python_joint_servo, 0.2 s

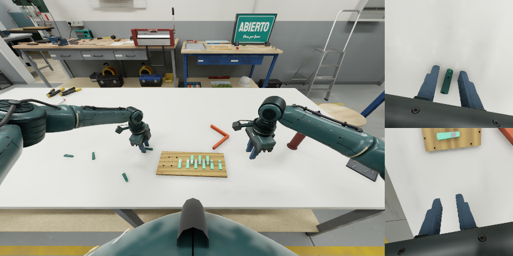R joints 63 50 -67 107 75 -97 138, 439 -231 122, 0 0 -100, 100 9 0, 24. L joints 88 31 -122 67 103 -60 -64, 555 245 14, 1 0 -100, 99 -13 1, 32. Torso joints 373. Base. Head 0 42. Camera 113 0 548, 74 0 -67, 0 -100 0
right.servo_j([1.107, 0.880, -1.166, 1.875, 1.304, -1.688, 2.404])
right.gripper.move(0.024)
left.servo_j([1.540, 0.536, -2.122, 1.167, 1.791, -1.040, -1.121])
left.gripper.move(0.032)
torso.move(0.373)
base.move(0.000, 0.000, 0.000)
head.move(0.003, 0.733)

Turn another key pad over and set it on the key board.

left.servo_j([1.539, 0.535, -2.122, 1.166, 1.791, -1.041, -1.120])
left.gripper.move(0.002)
